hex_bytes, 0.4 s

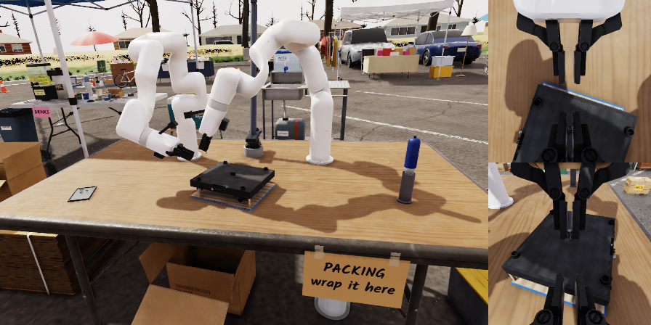R -240 375 1085, 90 40 -17, -18 0 -98, 12. L -162 333 1070, -39 92 8, 19 0 98, 6. Camera 524, -2 36 93, 100 5 0

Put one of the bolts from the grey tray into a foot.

7E57FA7B3800800800E8F7BE80C7E4800800800FEE
